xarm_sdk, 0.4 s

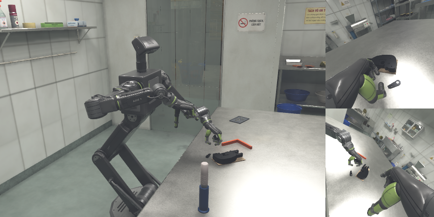R 403 -299 285, 16 13 -98, 75 63 21, 69, tips 15 -12 123, 15 101 125, 7 43 74, -10 40 66, -21 39 59. L 486 -46 55, 1 -35 -94, -97 24 -9, 12, tips 17 -28 107, 17 -66 108, 6 -43 74, -10 -40 66, -21 -39 59. Base. Camera 762 -1513 749, -36 89 -30, 93 37 -2
right.set_servo_cartesian([402.7, -299.2, 285.4, 168.0, 0.1, 130.0])
right.set_gripper_position(615)
right.move_thumb(15.1, -12.1, 123.0)
right.move_index(15.4, 101.3, 125.1)
right.move_middle(6.6, 43.4, 74.4)
right.move_ring(-9.8, 40.0, 65.8)
right.move_little(-20.7, 39.3, 59.3)
left.set_servo_cartesian([486.1, -45.8, 55.0, -174.4, -19.6, -105.6])
left.set_gripper_position(105)
left.move_thumb(17.2, -27.7, 106.7)
left.move_index(17.4, -65.9, 107.6)
left.move_middle(6.3, -43.2, 73.7)
left.move_ring(-9.7, -40.4, 65.9)
left.move_little(-21.2, -38.8, 59.5)
base.move(0.0, 0.0, 0.0)

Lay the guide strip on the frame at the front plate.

right.set_servo_cartesian([402.7, -299.0, 285.4, 168.0, 0.2, 130.0])
right.set_gripper_position(618)
right.move_thumb(15.1, -12.3, 123.4)
right.move_index(15.3, 105.5, 124.3)
right.move_middle(6.7, 43.4, 74.5)
left.set_servo_cartesian([472.5, -55.7, 51.0, -180.2, -23.7, -100.9])
left.set_gripper_position(109)
left.move_thumb(17.2, -27.6, 106.7)
left.move_index(17.0, -65.9, 107.6)
left.move_middle(6.3, -43.2, 73.8)
left.move_ring(-9.8, -40.4, 65.4)
left.move_little(-21.0, -38.9, 59.6)
base.move(0.0, -0.2, 0.0)
